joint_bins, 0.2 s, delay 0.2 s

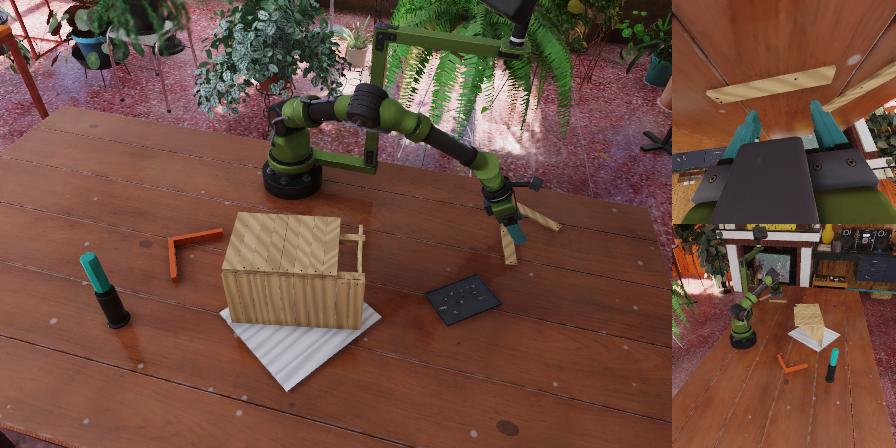R joints -53 57 45 82 -66 30 -165, 70 619 46, -7 56 -82, -99 -10 1, 69. Camera 1028 377 887, -70 -17 -70, -25 97 2

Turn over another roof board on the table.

131 130 130 134 114 126 141 188
